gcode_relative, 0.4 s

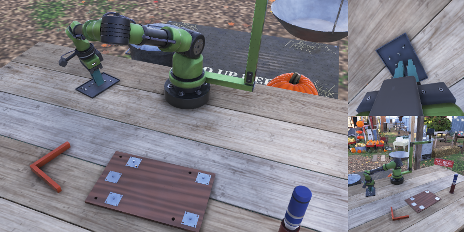R 63 -339 789, -18 11 -98, 56 83 -1, 13. Camera 966 331 1502, -72 -29 -64, -36 93 -1

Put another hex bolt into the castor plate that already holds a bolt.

G91 G1 X0.1 Y0.4 Z-8.5
